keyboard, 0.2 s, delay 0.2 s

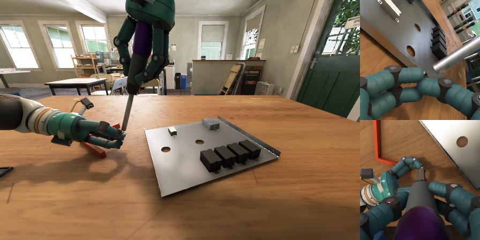R -91 18 283, -35 94 -2, 88 32 -33, 20, tips 0 -19 145, 12 18 146, -12 18 147. L -139 174 272, 94 34 9, 32 -74 -59, 0, tips 0 5 129, 12 -5 131, -12 -4 131. Base. Head 0 24. Camera 231, 0 41 91, 100 0 0

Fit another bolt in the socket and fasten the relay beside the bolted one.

R> x15
